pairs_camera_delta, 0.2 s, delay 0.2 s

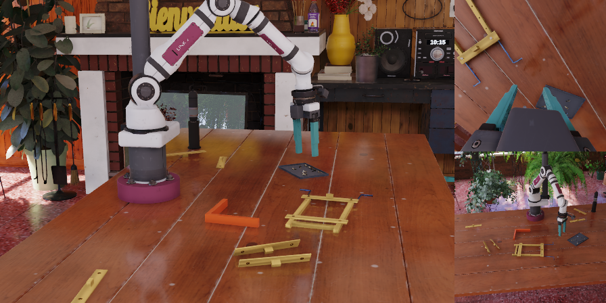R 225 -3 1816, 8 97 22, -59 -14 80, 55. Camera 514, -1 -97 -23

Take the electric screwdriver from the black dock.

position x=-14 y=-53 z=+89 rotation rx=-1.6 ry=-35.4 rz=-10.5
